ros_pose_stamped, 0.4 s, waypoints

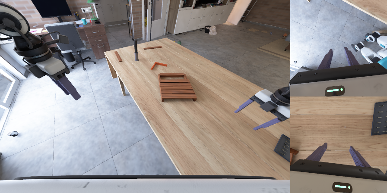R 390 -551 92, 0 1 -100, -93 -36 -1, 96. L 426 316 258, 0 0 -100, -49 -87 0, 50. Base. Head 0 50. Camera 147 0 572, 64 0 -77, 0 -100 0
right_pose: {position: {x: 0.3897, y: -0.5511, z: 0.0920}, orientation: {x: -0.826, y: 0.564, z: 0.000, w: 0.004}}
right_gripper: {position: 0.0960}
left_pose: {position: {x: 0.4256, y: 0.3156, z: 0.2575}, orientation: {x: 0.968, y: -0.252, z: 0.001, w: 0.000}}
left_gripper: {position: 0.0501}
base: {forward: 0.0000, left: 0.0000, turn_left: 0.000}
head: {pan: -0.001, tilt: 0.873}

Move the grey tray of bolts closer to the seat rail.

right_pose: {position: {x: 0.3371, y: -0.6297, z: 0.0854}, orientation: {x: -0.851, y: 0.525, z: 0.003, w: 0.001}}
right_gripper: {position: 0.1060}
left_pose: {position: {x: 0.4255, y: 0.3153, z: 0.2574}, orientation: {x: 0.968, y: -0.252, z: 0.001, w: 0.000}}
